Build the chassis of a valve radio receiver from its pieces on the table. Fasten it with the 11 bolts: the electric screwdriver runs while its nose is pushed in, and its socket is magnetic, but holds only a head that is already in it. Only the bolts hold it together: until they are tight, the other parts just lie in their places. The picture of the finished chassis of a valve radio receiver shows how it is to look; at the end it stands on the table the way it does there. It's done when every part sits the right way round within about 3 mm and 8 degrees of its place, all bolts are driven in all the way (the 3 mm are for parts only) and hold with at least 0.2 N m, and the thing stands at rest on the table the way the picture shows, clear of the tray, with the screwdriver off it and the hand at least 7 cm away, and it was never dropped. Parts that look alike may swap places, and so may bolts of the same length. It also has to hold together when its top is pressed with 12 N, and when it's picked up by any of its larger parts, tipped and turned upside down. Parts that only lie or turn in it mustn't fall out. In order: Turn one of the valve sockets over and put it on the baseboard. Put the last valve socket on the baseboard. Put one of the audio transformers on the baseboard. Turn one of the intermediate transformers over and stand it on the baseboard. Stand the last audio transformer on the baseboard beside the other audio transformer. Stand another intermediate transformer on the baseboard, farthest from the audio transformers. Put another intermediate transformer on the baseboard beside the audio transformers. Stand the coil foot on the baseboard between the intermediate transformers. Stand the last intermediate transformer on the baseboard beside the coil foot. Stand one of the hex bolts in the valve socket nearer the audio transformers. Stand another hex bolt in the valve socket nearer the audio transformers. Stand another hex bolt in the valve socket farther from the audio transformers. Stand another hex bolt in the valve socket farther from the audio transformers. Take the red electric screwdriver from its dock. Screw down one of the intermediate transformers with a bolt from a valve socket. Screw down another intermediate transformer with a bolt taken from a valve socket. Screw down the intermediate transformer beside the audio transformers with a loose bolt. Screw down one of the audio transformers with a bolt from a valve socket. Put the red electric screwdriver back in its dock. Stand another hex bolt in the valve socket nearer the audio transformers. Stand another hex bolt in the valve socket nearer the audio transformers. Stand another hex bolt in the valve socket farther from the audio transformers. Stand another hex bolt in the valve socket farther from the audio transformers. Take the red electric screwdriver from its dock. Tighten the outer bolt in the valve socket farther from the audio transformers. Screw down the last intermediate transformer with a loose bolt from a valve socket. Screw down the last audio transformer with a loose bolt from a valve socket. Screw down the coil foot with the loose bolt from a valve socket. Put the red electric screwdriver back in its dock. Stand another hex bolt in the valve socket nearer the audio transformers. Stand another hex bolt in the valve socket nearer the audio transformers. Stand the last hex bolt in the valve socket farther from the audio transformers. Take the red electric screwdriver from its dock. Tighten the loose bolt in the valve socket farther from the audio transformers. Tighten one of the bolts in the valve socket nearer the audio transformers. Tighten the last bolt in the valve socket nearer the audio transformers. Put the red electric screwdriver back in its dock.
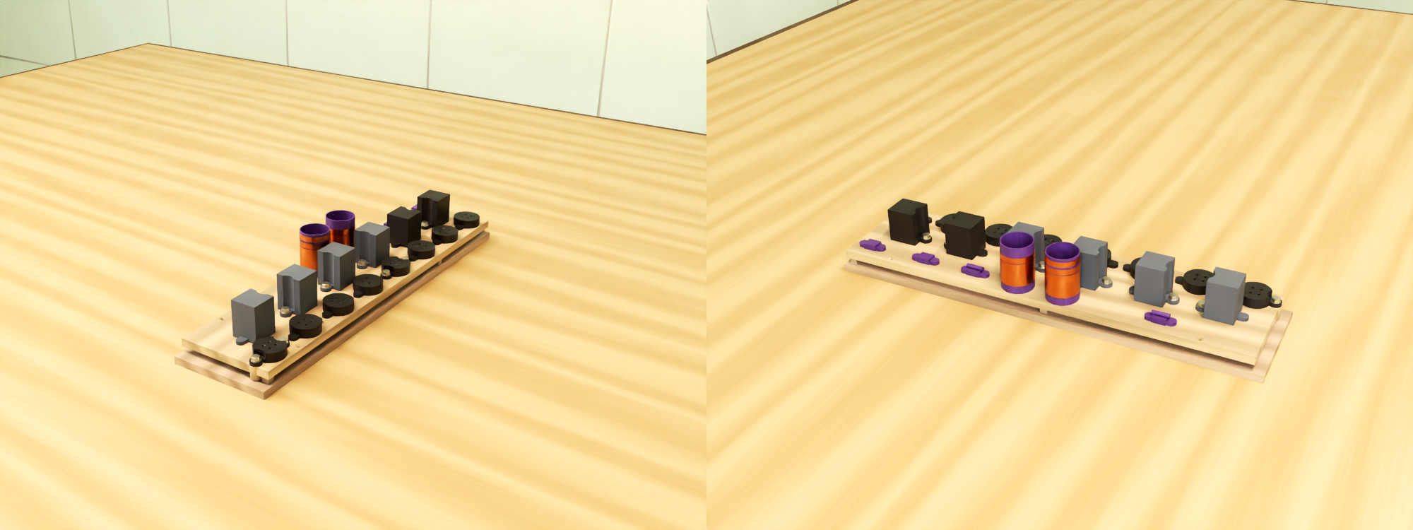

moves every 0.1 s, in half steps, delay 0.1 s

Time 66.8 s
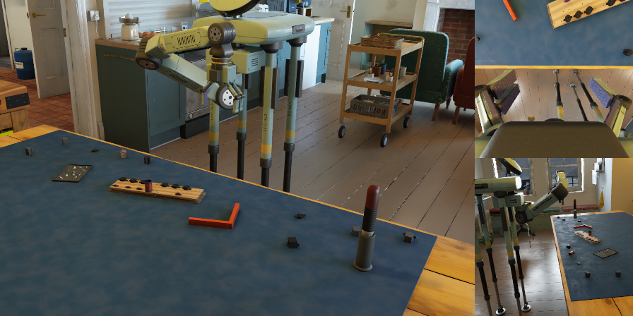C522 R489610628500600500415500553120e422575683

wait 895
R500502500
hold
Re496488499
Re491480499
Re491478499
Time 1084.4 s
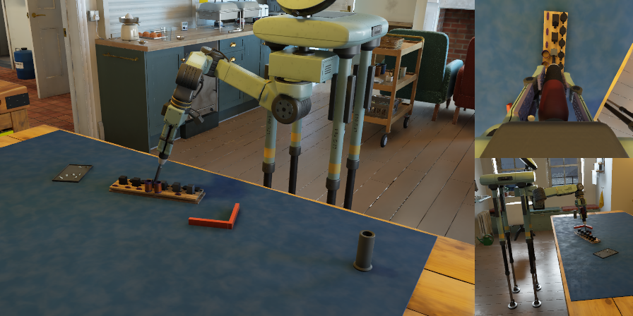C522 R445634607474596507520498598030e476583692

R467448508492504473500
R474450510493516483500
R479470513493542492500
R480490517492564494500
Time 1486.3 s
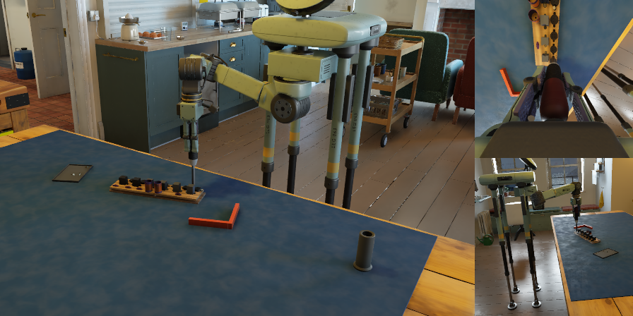C522 R468635607501600501520499598030e475589696

hold
hold
R500504500
hold
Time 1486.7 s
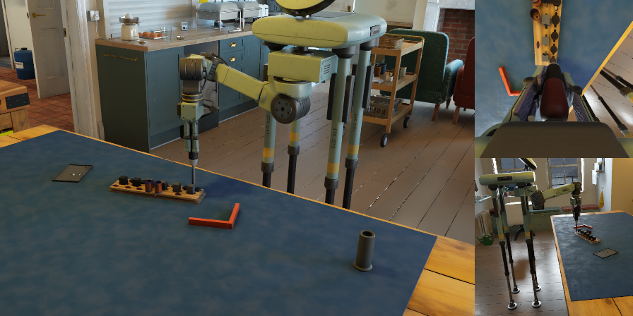C522 R468635607501600501519499598030e475588696

hold
R500500500
R500496500
R500496500
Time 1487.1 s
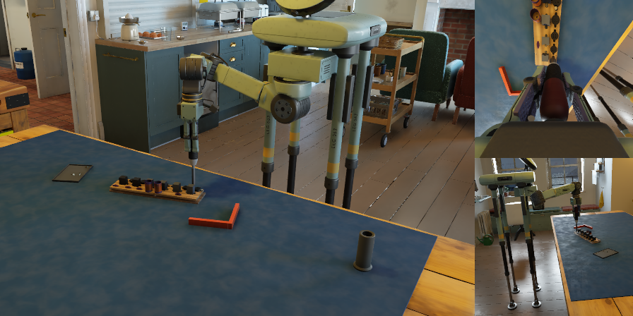C522 R468634607501600501519499598030e475588696

R501494502
hold
hold
hold
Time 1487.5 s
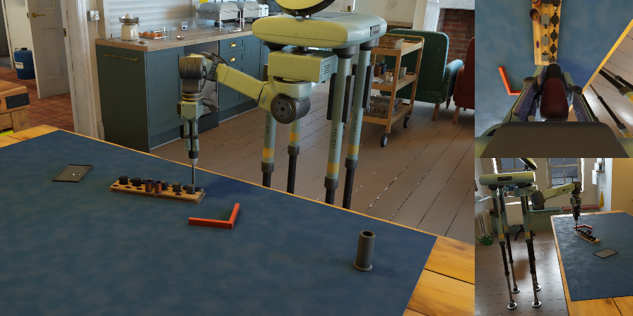C522 R468634608501600501519499598030e475588696

hold
hold
hold
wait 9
R500492500
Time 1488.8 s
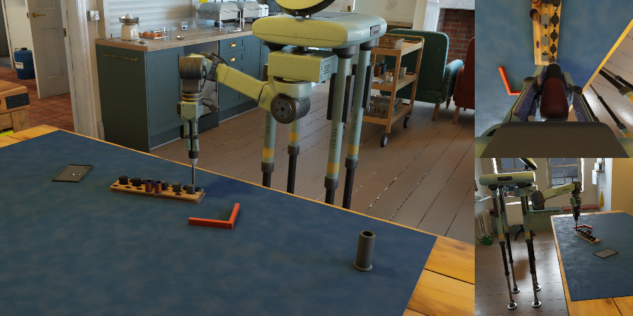C522 R468634608501600501519499598030e475588696

R502480499
R502468499500506500500
R501464502500526500500e513468502
R497470505500544500500
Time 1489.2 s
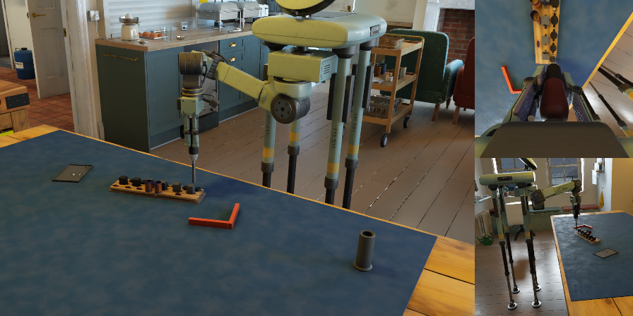C522 R468629608501600501523499597030e475586695

R495484504500560500500
R495494504500566500500
R495498504500564500500
R497502503498552501500e508494506
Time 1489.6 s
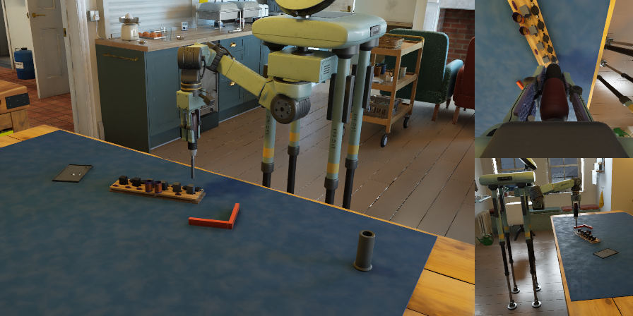C522 R467626608502600501563498578030e479579696

R496512501498530501500e495518504
R498516499500512500500
Re493512498
R500500500
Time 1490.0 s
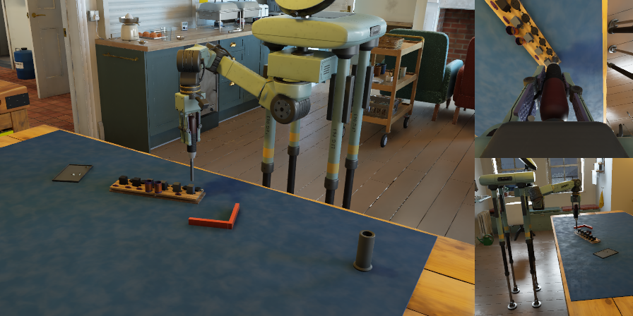C522 R466629608502600500577499564030e479581697

hold
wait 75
R502500499
R501506498
R503508497
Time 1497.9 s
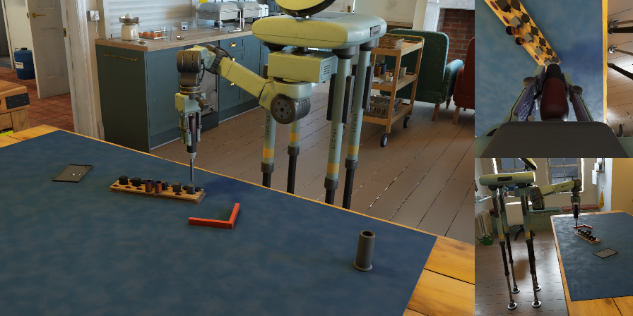C522 R466629608502600500577499564030e479581697

R503508497
R504508499
R504510499
R502510499
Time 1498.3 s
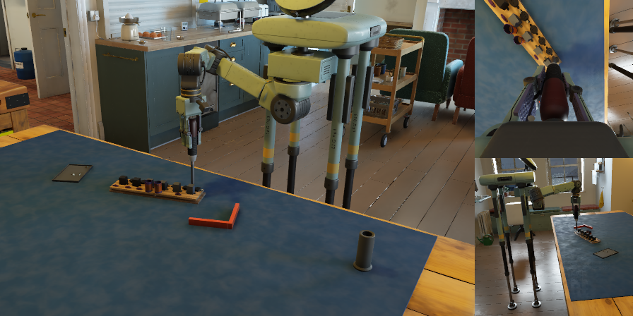C522 R467631608502600500577499564030e478582697

R502508499
R500506500
R500504500
R501502498
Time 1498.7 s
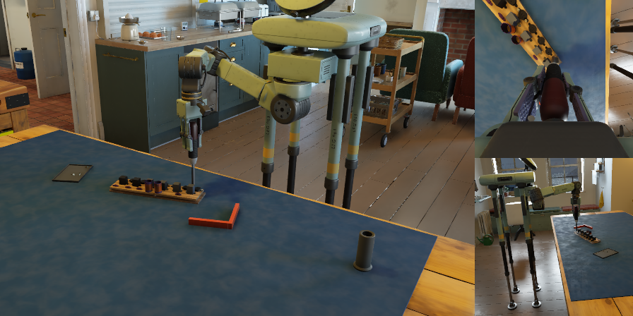C522 R467634608502600500577499564030e478583697

R501502498
R502502499
R501500502500494500500
R499498502500480500500
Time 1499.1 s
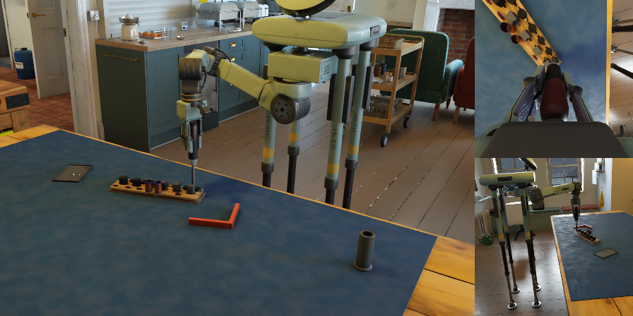C522 R468635607502600500577499564030e478583697

R500498500500468500500
R500498500502464499500
R500498500502466499500
R501498502500466500500
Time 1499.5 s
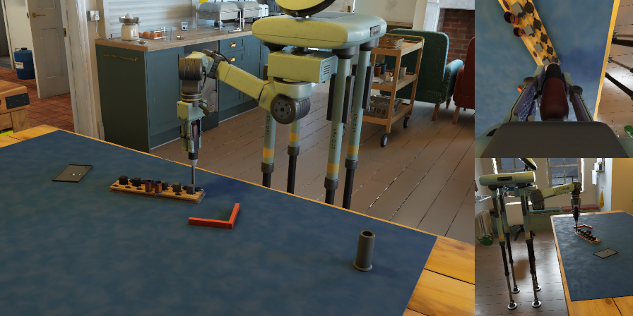C522 R467635607502600500562499578030e476586696

R502498501500466500500
R500498500500466500500
R500500500502466499500
R500500500502466499500
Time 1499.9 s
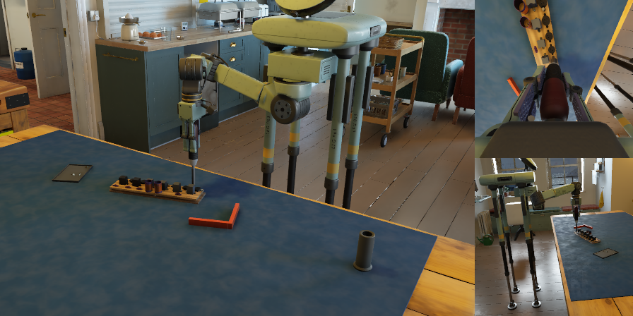C522 R468635608501600500540499592030e475589696

R500500500500466500500
R502498499500466500500e500500500
R502498499502466499500e507480502
R501500502502466499500e507480502
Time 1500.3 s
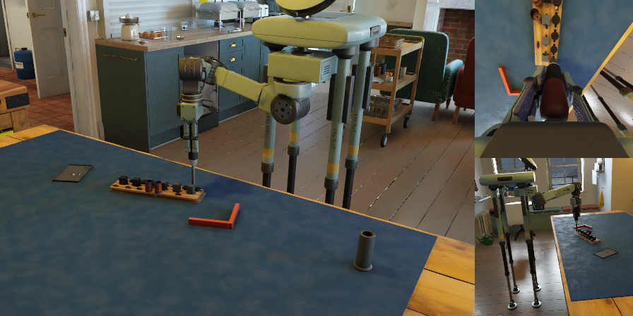C522 R468635607501600501515499599030e474591695

R501500502500466500500
R500502500500466500500
R499502498502466499500
R499502498502466499500e497500497
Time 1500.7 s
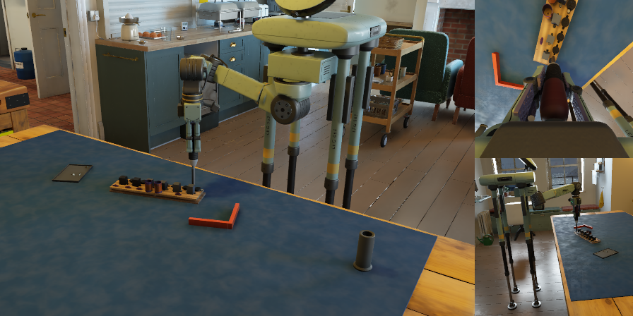C522 R468635608501600501489499599030e474590696

R499502498501466498500e504482501
R499502498499466498500e507482502
R499502498500474500500
R500502500500488500500
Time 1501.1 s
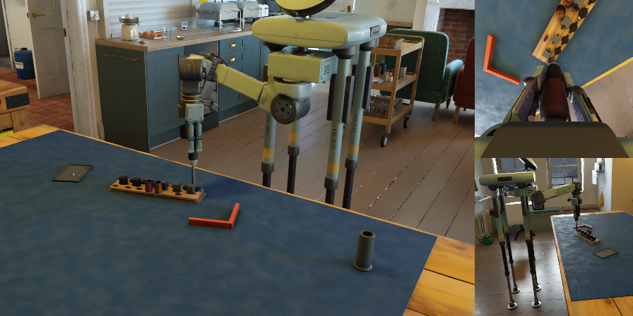C522 R467635607501600502463498593030e475588695

hold
R500502500
hold
hold
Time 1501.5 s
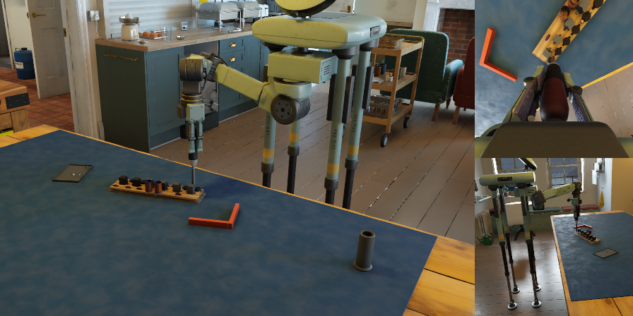C522 R468635607501600502458498591030e475588695

R500500500
R500496500
R500494500
R500492500
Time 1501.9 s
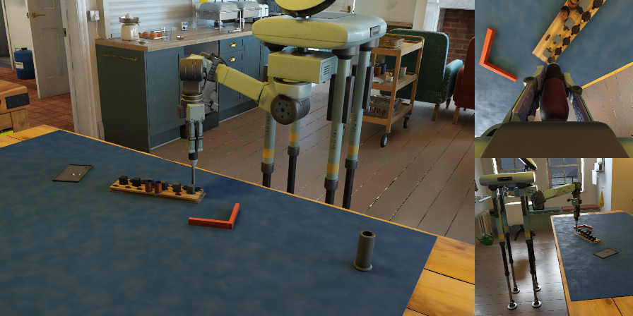C522 R468635607501600502458498591030e475588695

hold
hold
hold
hold
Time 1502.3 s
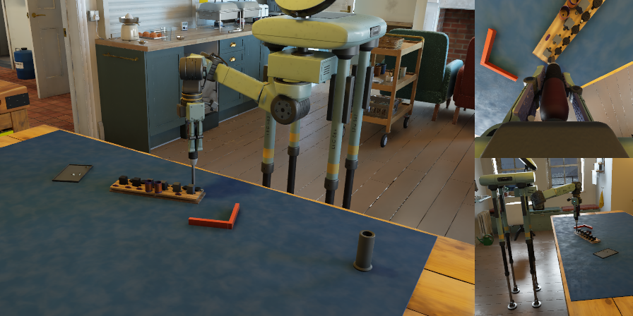C522 R468634607501600502459498591030e475588695

hold
hold
hold
hold
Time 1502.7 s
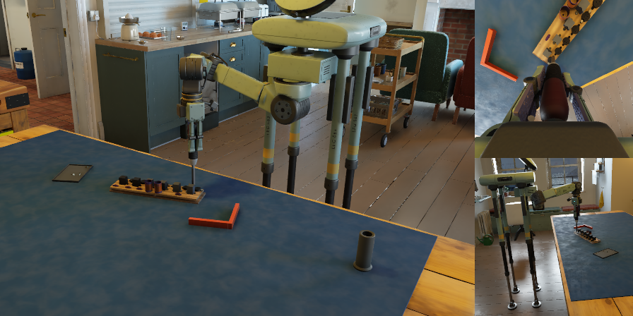C522 R468634607501600502459498591030e475588695

hold
hold
hold
hold
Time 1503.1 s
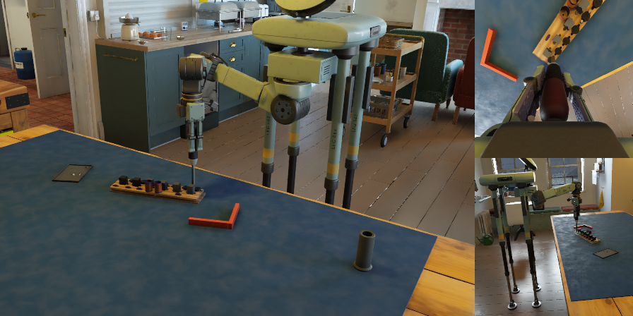C522 R468634607501600502459498591030e475588695

hold
hold
hold
hold
